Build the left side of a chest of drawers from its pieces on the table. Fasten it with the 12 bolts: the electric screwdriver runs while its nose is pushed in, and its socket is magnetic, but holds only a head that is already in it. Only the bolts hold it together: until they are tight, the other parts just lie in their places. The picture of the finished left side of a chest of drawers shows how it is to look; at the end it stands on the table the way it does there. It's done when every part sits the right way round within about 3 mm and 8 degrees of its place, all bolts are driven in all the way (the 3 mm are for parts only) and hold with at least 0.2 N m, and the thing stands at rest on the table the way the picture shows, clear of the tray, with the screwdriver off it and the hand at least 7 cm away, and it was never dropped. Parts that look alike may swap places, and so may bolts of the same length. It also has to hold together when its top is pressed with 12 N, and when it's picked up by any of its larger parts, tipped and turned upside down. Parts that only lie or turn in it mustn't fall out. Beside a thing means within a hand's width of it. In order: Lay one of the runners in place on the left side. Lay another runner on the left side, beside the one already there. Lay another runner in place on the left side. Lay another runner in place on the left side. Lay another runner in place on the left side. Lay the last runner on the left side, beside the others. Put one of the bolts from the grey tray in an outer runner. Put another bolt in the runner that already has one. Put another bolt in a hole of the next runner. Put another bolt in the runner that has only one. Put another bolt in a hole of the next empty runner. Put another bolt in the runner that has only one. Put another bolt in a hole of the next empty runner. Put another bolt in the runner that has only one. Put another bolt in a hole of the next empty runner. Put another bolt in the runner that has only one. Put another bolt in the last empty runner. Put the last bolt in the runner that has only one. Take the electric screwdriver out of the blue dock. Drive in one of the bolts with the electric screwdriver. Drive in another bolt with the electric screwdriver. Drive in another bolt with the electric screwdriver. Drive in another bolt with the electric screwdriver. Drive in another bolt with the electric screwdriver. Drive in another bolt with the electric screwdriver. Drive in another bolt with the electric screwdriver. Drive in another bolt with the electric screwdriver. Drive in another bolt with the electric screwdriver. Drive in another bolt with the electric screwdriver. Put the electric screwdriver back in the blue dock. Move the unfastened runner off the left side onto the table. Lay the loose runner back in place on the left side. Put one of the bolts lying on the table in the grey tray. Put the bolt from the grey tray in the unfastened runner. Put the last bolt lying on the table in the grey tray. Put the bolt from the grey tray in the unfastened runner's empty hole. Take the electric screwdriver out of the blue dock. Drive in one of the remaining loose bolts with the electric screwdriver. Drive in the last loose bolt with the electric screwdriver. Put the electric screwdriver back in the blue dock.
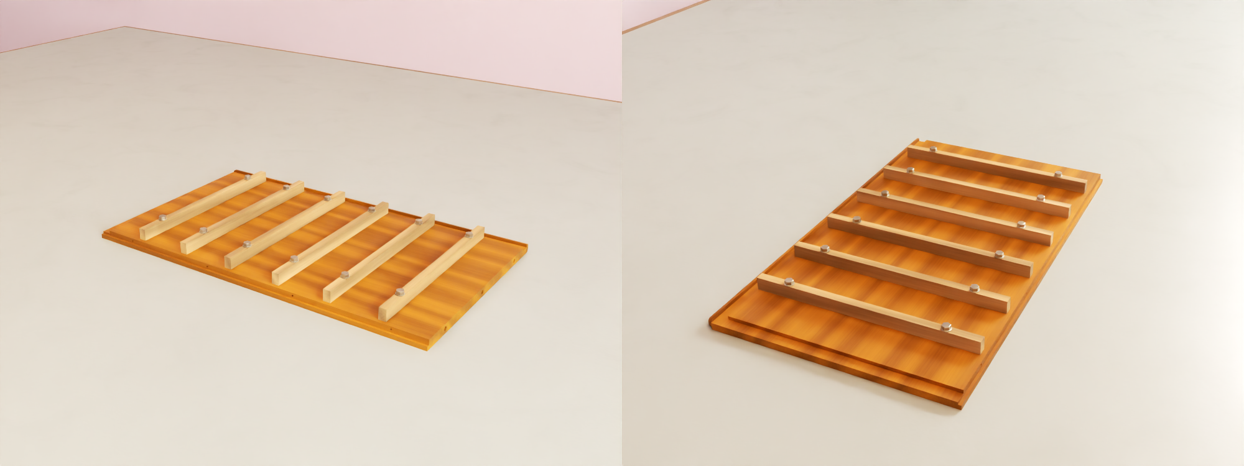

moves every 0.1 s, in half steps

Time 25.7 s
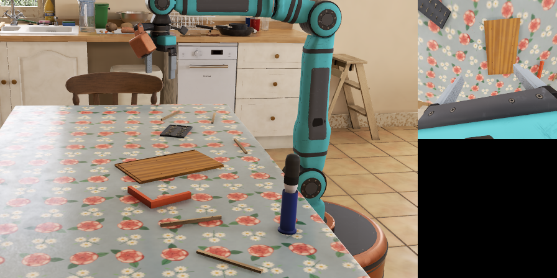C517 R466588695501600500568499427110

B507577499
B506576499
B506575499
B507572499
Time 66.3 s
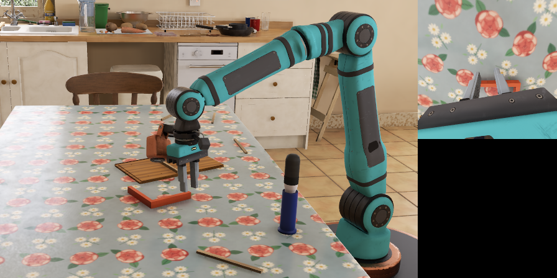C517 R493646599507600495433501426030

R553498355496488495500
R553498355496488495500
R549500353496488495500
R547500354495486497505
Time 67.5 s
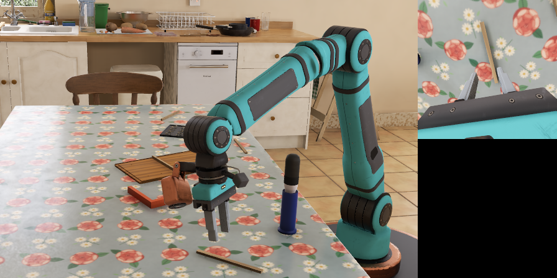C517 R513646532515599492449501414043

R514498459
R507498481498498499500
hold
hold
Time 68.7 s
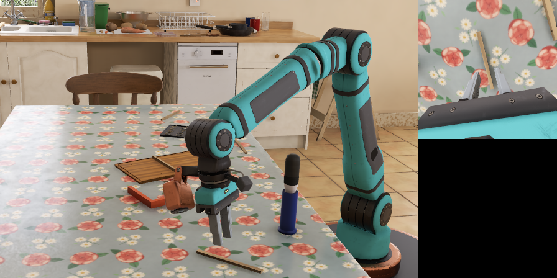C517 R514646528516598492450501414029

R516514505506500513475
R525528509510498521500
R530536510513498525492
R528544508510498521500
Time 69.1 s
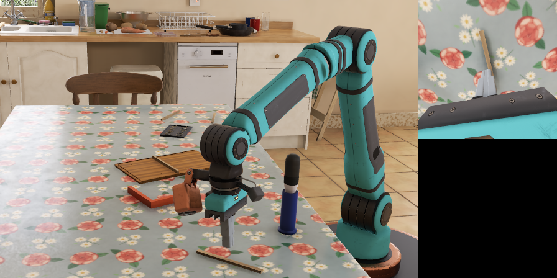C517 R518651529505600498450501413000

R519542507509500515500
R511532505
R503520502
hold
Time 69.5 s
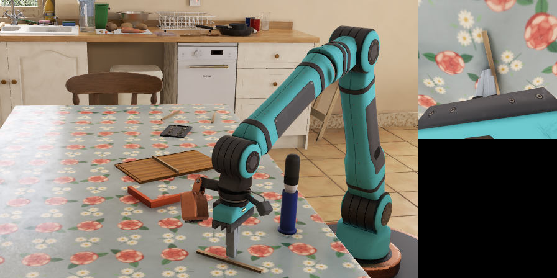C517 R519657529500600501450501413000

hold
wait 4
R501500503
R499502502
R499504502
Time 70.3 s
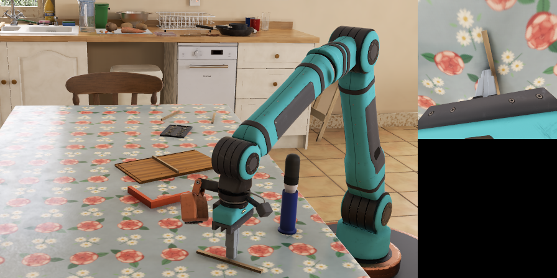C517 R519657530500600501450501413000

R499506502
hold
R502504504
R503504507
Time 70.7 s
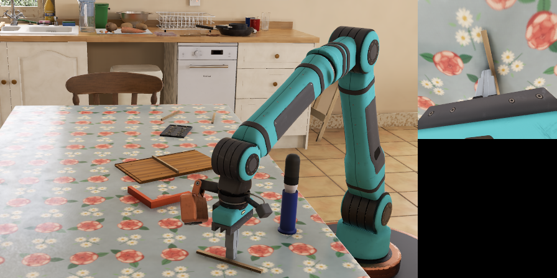C517 R519658530500600500450501413000

R505506508
R505506508
R505508508
R505506508
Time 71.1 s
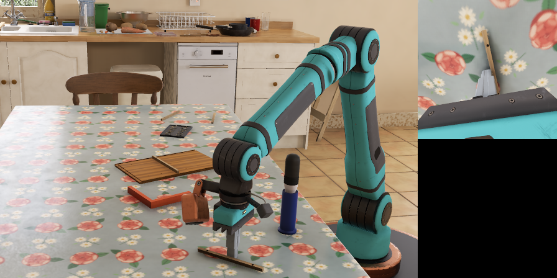C517 R520659531500600501450501413000

R505498508
R505484510
R505472508
R502464504
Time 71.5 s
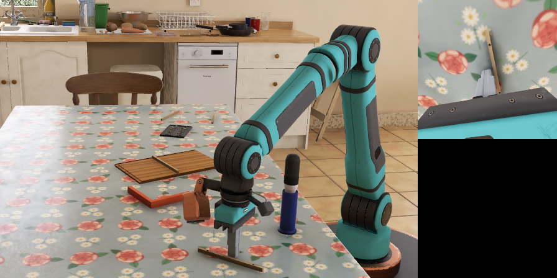C517 R521657532500600501450501413000

R497468493
R493478486500500500522
R489494481
R487502480
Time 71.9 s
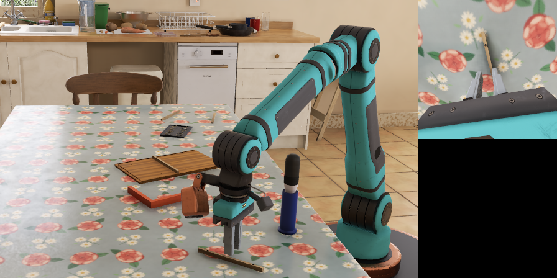C517 R519654530501600501450501413022

hold
R495500492
hold
hold
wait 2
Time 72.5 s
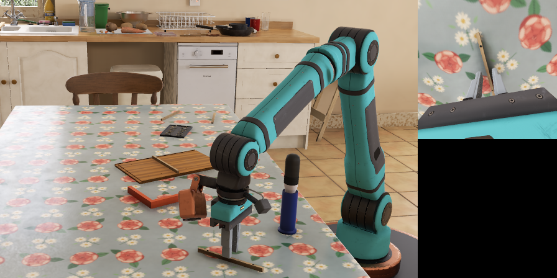C517 R518655528500600501450501413022

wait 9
R501502503
R502510501
R502518501
R502522501
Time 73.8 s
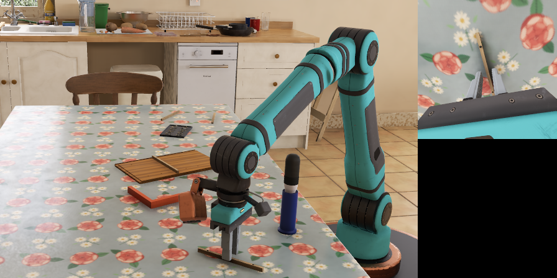C517 R518656528500600501450501413022

R501518503
R501510503
hold
hold
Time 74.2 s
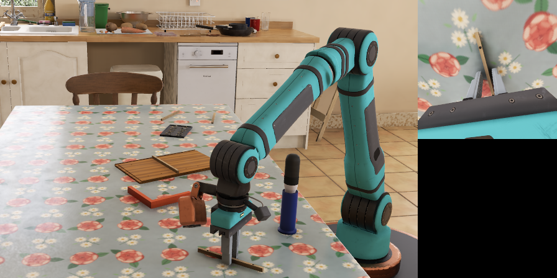C517 R518659528500600501450501413022

R500498500500500500484
hold
hold
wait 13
R501494503
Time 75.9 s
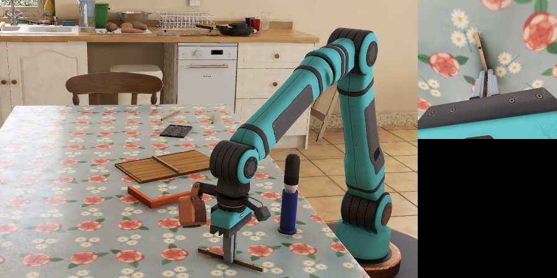C517 R518659528501600501450501413006

R501476503
R500456507
R490436527497502501500
R477432554500504500500
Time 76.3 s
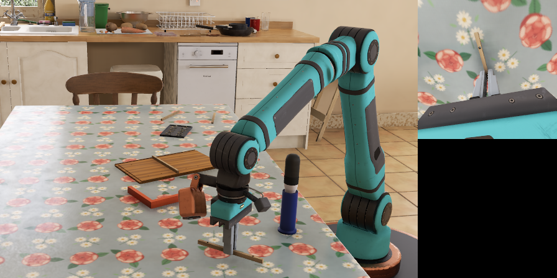C517 R518653530500600500450501413006

R461446587500508500500
R452466612500510500500
R447484627500512500500
R447490635500512500500
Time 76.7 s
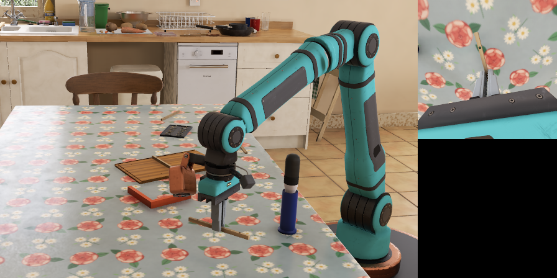C517 R512647544501600500446500416006

R447492637500512500500
R447492637502512501500
R449492638502512501500
R449492638502512501500
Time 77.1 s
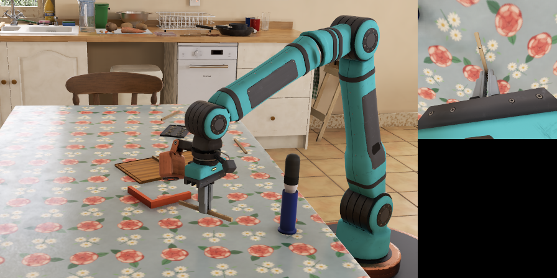C517 R503646568501600500440500420006

R449494638502512501500
R447496637502514501500
R447498637502514501500
R446498636502512501500
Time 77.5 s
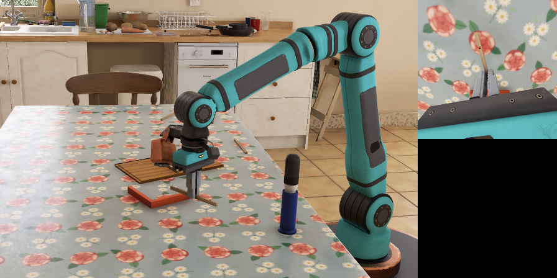C517 R495646589501600500434500425006

R447498637502512501500
R447494637502512501500
R450492637502512501500
R450490637502512501500
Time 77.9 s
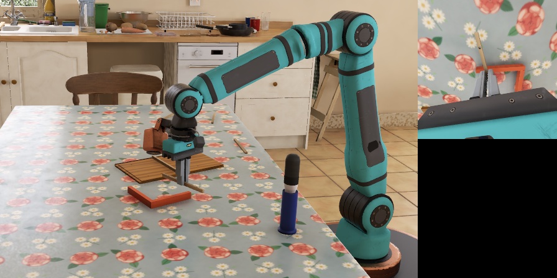C517 R487646611501600500429500429006

R447492637502512501500
R444494638502512501500
R444494638502514501500
R446492639502514501500
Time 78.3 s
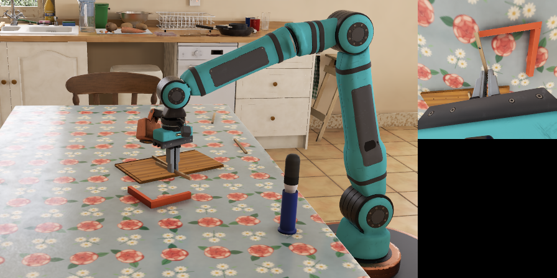C517 R479645630501600500425500433006

R447490637502514501500
R447490637502512501500
R446494636502512501500
R445500633502512501500
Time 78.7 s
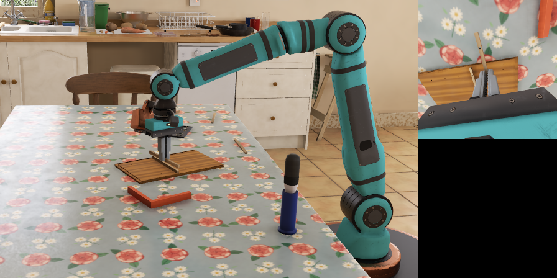C517 R470644654501600499420500440006

R451516621500510500500
R459532600500508500500
R472544565
R484546535502504501500
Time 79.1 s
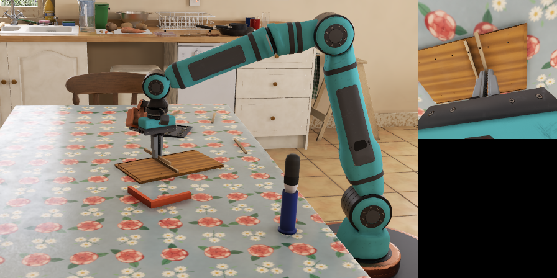C517 R464649670501600499418500443006

R493534515
R500518504
hold
hold
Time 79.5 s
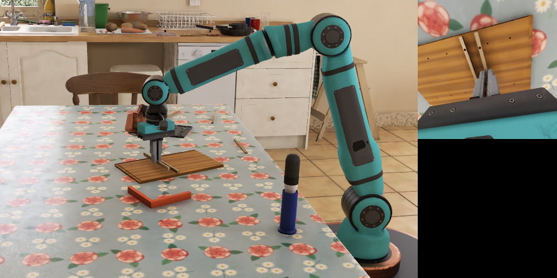C517 R463653671500600500417500444006

hold
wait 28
R498500496
R488506490
R484512485
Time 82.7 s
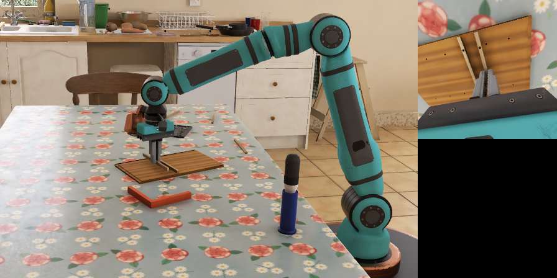C517 R462653670500600500417500444006

R485518486
R493516493
hold
hold
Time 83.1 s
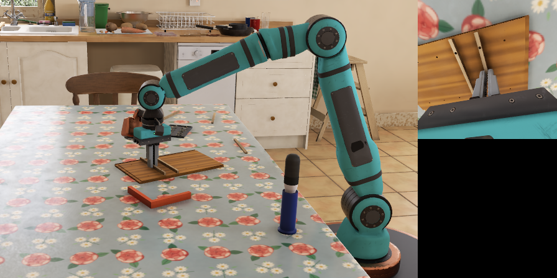C517 R461656669500600500417500444006

R503498499
hold
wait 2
R502498501500500500515
R502498501500500500510
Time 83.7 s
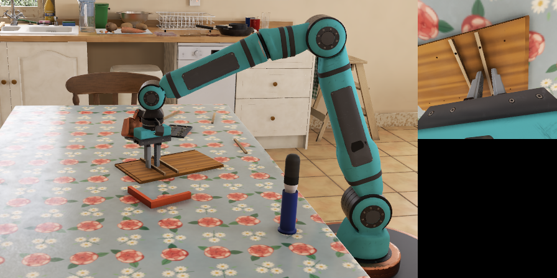C517 R461656669500600500417500444021

hold
hold
R503496499
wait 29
R503490499
R503472499
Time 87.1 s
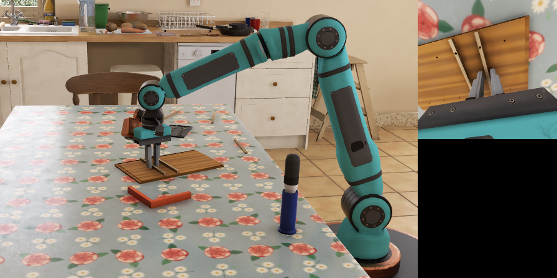C517 R461656669501600500417500444016

R504452491
R511434469500496500500
R520434439498492499506
R533452405498488499500
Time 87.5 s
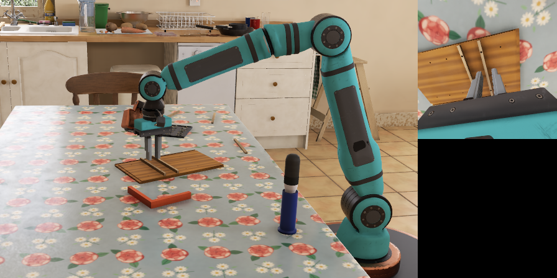C517 R462647663501600500418500442022

R540476378497486498500
R544490364497486498500
R548496359497486498500
R549498358497486498500
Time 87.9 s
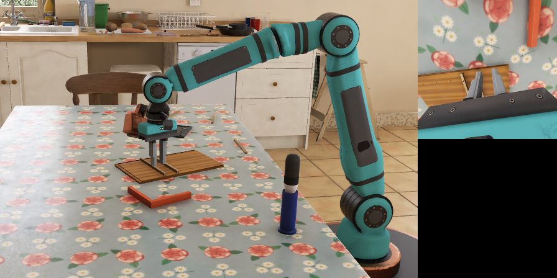C517 R468645642502600499423501436022

R550498356497484498505
R548500355497484498500
R547500357495484497500
R545500356495484497500
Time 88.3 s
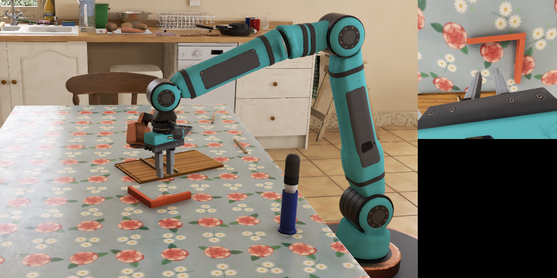C517 R474646623503600498428501430027

R545498356495486497500
R545500356497486498500
R546500358497486498505
R548500359498484496500
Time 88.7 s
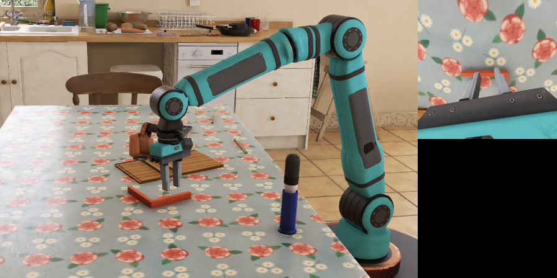C517 R481646600505600497434501425031

R547498361496484495500
R548496359496484495500
R546498358495484497500
R544498357495486497500
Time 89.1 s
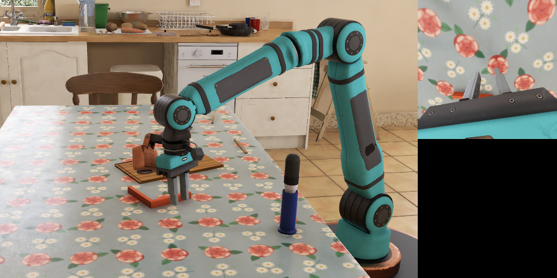C517 R488646575507600496442501419032

R543500359497486498505
R543502359498486496500
R545500360498484496500
R545498360496484495500
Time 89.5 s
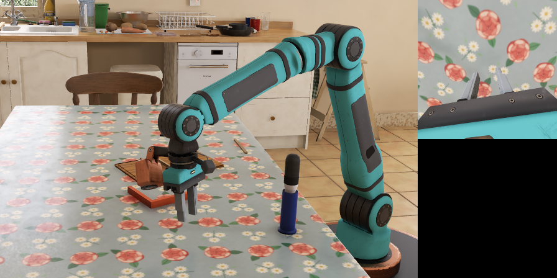C517 R494646553510599496449501414037

R545496360496484495500
R545496360495484497500
R546496358498484496505
R544498357498486496500
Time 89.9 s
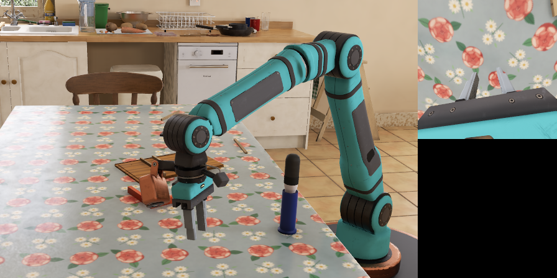C517 R501646531512599495457501410042

R545500356498486496500
R547502357498486496500
R546500358497484498500
R545500360498484496500
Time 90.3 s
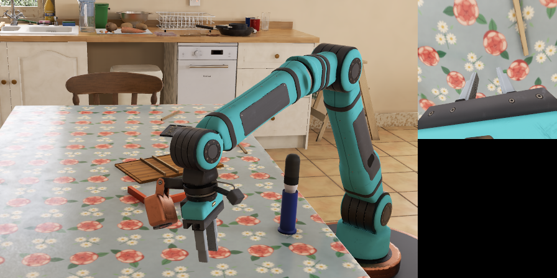C517 R507646508514599496464501407042

R543500363498484496505
R542502372498486496500
R538500386498488496503
R532500409498490496500
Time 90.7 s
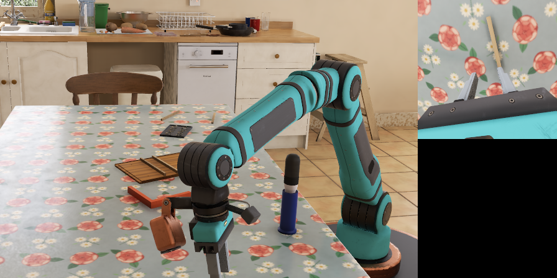C517 R513647488516599496471501404045

R524500432
R515500462
hold
hold
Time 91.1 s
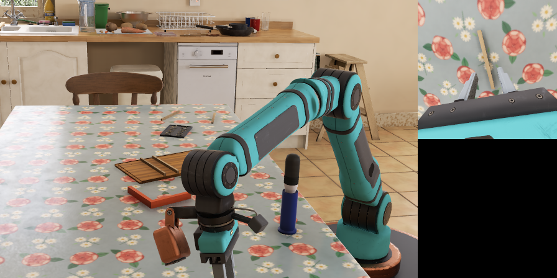C517 R515647481517598496473501404045

hold
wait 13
R501498503499500502485
R504504505501498506500
R512512508501498513474
